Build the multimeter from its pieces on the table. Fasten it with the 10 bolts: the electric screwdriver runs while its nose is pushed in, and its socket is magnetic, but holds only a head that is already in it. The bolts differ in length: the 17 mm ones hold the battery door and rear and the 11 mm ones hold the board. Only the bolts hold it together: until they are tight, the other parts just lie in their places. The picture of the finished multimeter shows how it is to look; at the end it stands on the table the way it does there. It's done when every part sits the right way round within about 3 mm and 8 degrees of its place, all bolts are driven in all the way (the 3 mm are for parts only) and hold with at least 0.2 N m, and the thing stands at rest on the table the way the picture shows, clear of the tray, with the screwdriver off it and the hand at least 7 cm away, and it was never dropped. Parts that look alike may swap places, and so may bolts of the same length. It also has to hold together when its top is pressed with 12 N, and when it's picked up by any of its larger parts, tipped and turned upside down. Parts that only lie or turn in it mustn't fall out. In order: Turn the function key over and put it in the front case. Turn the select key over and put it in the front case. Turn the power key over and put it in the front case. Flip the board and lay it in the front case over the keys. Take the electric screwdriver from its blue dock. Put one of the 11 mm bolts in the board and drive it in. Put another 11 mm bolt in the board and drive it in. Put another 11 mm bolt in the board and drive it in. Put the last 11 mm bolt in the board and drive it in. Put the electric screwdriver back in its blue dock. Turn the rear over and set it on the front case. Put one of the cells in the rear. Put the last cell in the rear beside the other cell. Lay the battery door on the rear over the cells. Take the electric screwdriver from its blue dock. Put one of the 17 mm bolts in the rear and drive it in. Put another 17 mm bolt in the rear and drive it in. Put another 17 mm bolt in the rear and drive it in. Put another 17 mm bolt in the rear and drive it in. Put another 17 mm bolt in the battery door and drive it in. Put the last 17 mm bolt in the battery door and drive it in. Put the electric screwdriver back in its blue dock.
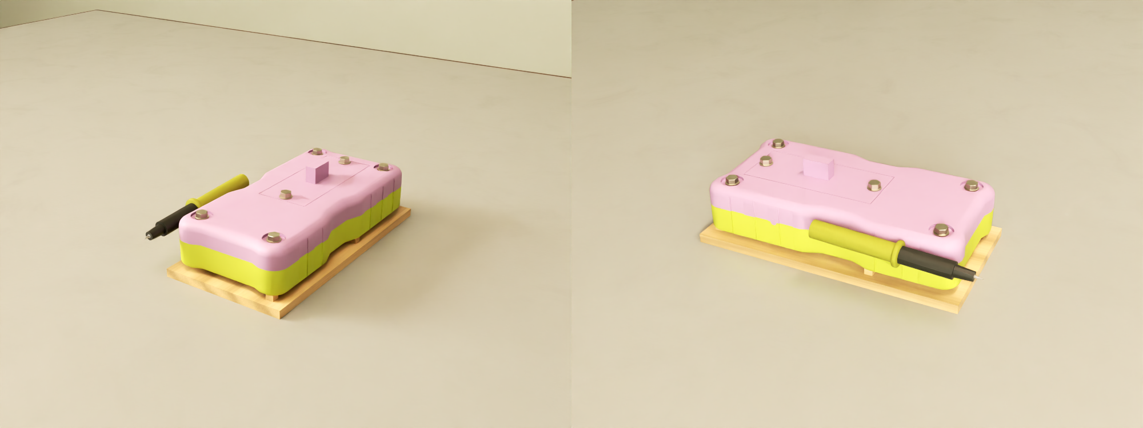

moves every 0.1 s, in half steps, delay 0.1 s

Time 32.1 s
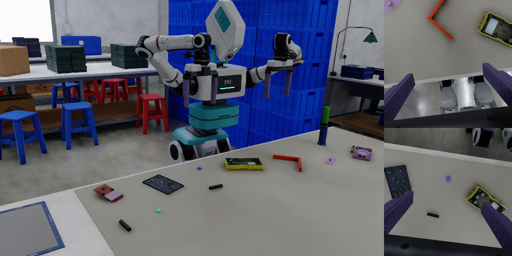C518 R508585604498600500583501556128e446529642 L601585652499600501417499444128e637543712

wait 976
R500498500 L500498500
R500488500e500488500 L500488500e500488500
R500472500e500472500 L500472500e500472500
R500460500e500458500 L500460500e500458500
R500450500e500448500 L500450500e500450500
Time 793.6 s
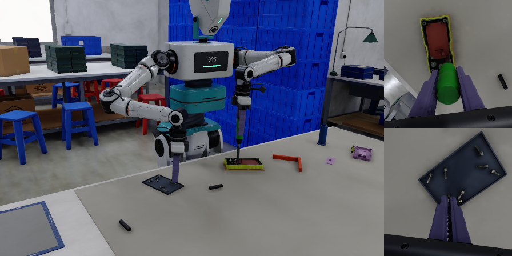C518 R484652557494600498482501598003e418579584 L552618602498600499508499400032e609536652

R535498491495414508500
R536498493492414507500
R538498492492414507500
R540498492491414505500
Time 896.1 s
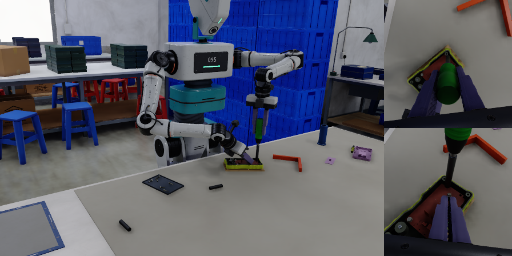C518 R571651607562565544558500418003e454603588 L577621612500600499589499455032e625542670

hold
L500512500
hold
hold
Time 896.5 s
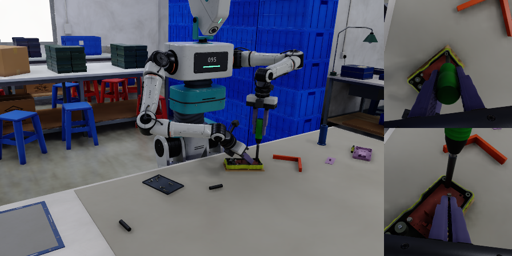C518 R571651607562565544558500418003e454603588 L577621612500600499589499455032e625542670

hold
hold
hold
hold
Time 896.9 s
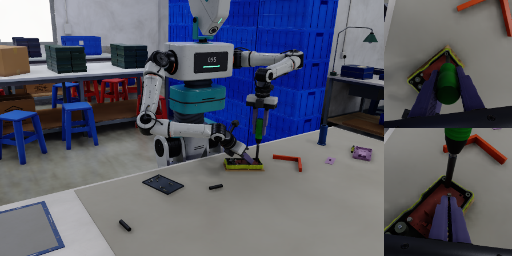C518 R571651607562565544558500418003e454603588 L577621612500600499589499455032e625542671

hold
hold
hold
hold
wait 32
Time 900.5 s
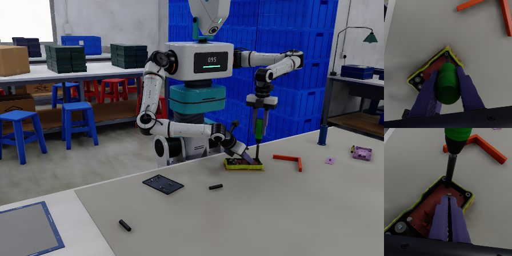C518 R571651607562565544558500418003e454603588 L577621612500600499589499455032e625542670

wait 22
L500508500
L500504500
L500498500
L500492500
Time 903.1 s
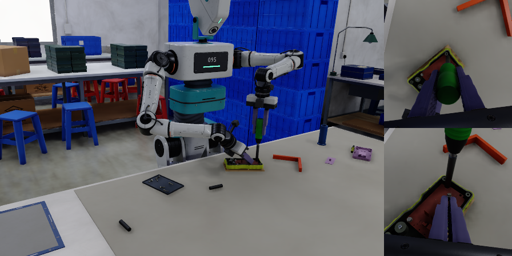C518 R571651607562565544558500418003e454603588 L577621612500600499589499455032e625542671

L500486500
L500478500
L500470496
L503464490
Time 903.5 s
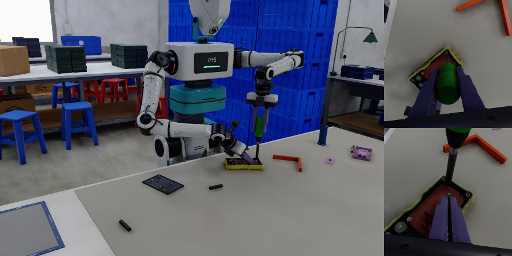C518 R571651607562565544558500419003e453603588 L577618612500600498589499454032e626541671

R498502501 L502446478500498500500
R497496499 L502430465500496500500
R497484497504500499500 L499432464500496500500
R499474492507500491500 L500446472500496500500
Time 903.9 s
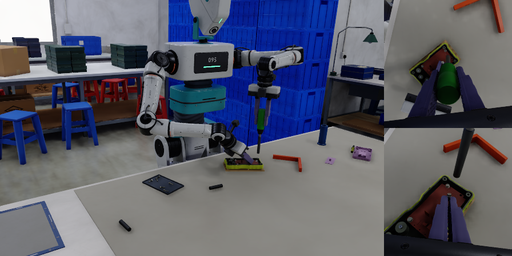C518 R570650607561566544558501419003e453603588 L577606608500600498590500456032e624536669

R508474493514498480500 L501468485
R521476492522500468500
R529478491528500460500 L500498500
R528478490529500457500
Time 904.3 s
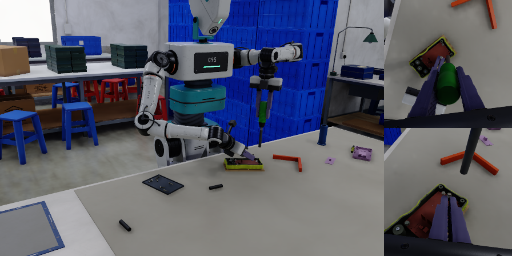C518 R572645605569551551558501419003e451605590 L577599604500600499590500457032e622532667

R522480492525502463500
R516486492519502471500
R509492497511500483500
hold
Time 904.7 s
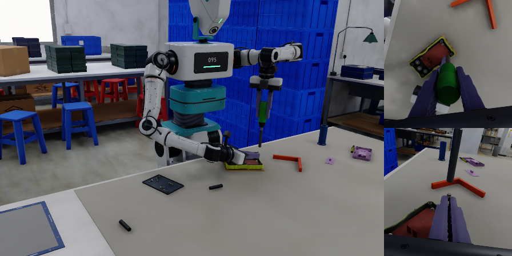C518 R577640603580520557558500419003e456612599 L577599604500600498590500457032e622532667

hold
L500498500
hold
hold
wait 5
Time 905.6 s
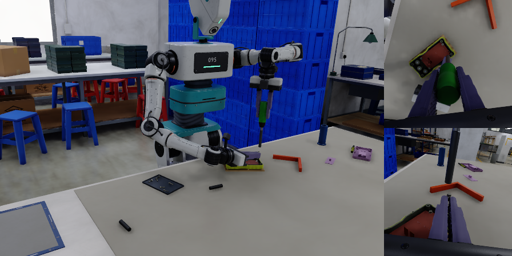C518 R577640603580517557558500419003e457612600 L577599604500600498590500457032e622532667

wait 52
R500498500499500503500
R503494503498500505500
R505490507494500507500
R506486511493500509500
